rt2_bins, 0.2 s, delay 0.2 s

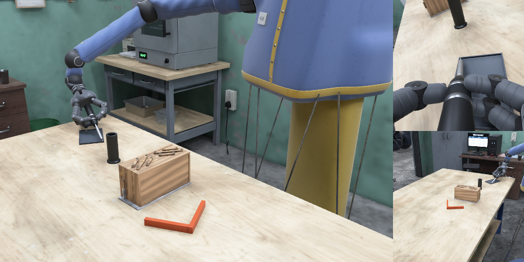R 712 -429 52, -14 87 -48, 95 -2 -32, 15, tips 0 -24 159, 15 15 158, -15 14 160. Base. Camera 939 1100 593, -39 -85 -37, -91 41 0

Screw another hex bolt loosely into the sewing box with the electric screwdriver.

0 128 129 128 128 102 138 254 128 128 128 128 128 128 128 126 126 128 128 128
